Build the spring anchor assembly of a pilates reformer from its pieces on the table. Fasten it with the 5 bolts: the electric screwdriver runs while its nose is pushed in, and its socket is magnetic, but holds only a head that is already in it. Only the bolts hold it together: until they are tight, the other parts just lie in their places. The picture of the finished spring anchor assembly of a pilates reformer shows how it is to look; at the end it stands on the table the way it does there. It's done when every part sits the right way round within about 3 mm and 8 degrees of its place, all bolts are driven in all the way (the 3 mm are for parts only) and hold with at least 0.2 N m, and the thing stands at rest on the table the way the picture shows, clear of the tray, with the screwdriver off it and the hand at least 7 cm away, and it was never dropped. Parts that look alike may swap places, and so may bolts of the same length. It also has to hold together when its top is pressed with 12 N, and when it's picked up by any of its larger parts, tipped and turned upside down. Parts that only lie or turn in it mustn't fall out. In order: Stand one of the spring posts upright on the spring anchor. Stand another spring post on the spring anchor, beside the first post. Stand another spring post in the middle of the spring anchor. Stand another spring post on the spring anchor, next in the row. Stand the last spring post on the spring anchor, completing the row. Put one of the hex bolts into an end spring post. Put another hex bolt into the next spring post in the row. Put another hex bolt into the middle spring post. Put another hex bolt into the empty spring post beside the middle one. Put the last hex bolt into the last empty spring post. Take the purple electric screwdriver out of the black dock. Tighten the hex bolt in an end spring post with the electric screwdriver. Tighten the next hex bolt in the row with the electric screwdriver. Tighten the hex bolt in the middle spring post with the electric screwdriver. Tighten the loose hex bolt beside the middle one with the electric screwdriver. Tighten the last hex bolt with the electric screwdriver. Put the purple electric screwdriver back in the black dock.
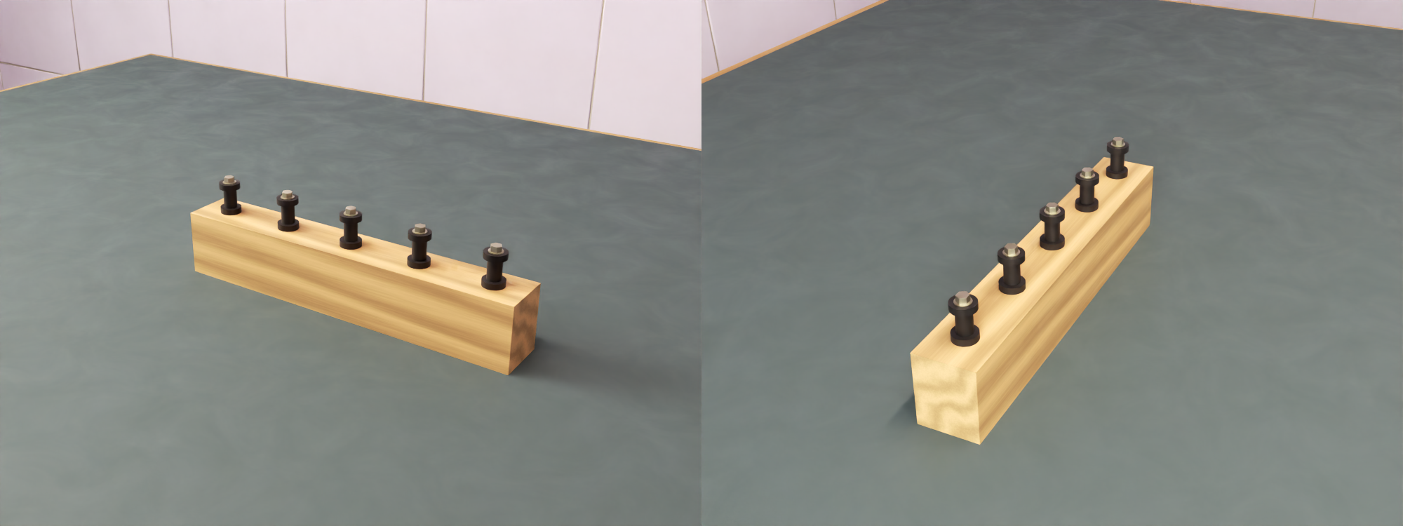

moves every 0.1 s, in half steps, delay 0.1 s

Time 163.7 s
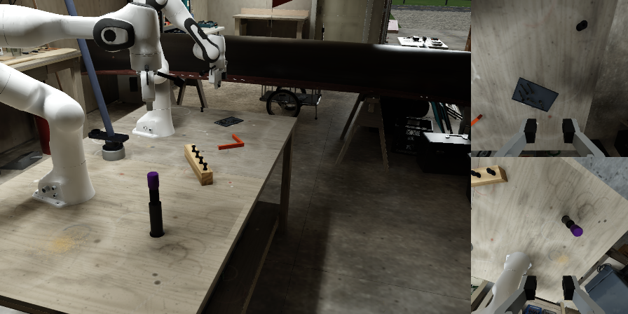C524 R436588547500600499520500402031e316544540 L479641820501600500530499595031e399522767

L489516515
L480528529
L471538542500500502500
L461550553
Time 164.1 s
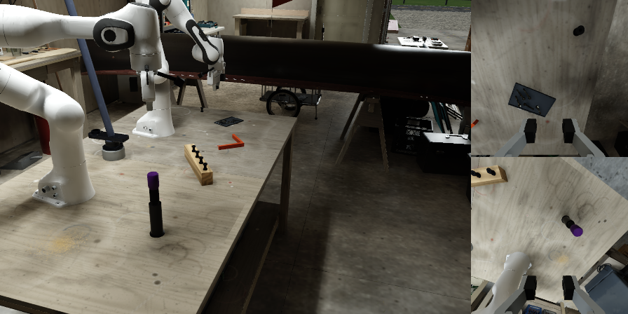C524 R436588547500600499520500402031e316544540 L476646825500600500530500595031e403522768

L454558561
L446562563
L442562564
L444564560
